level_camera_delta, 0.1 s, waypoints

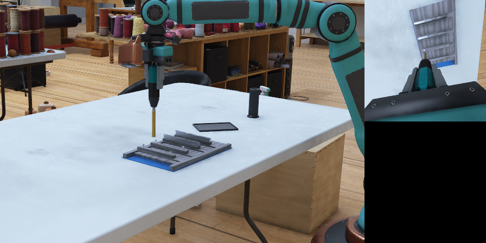R -78 355 1835, 1 100 0, 80 -1 -60, 33. Base. Camera 572, 1 25 97, 100 -2 0

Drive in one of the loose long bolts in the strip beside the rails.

R500499500500500500490 B500499500
